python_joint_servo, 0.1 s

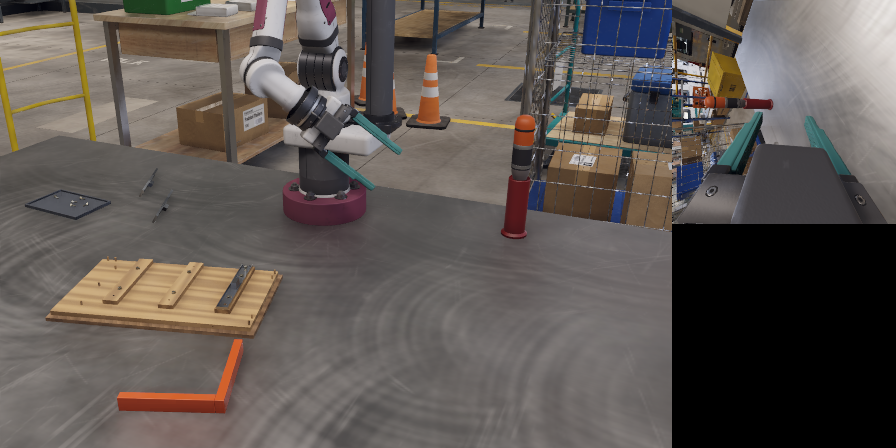R joints -4 15 141 33 74 -99, 162 185 933, -35 69 -63, 48 -45 -75, 62. Camera 1176 582 1318, -82 -39 -41, -42 91 -1
arm.servo_j([-0.070, 0.267, 2.463, 0.575, 1.288, -1.729])
arm.gripper.move(0.062)

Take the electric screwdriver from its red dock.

arm.servo_j([-0.281, 0.170, 2.464, 0.581, 1.259, -1.885])
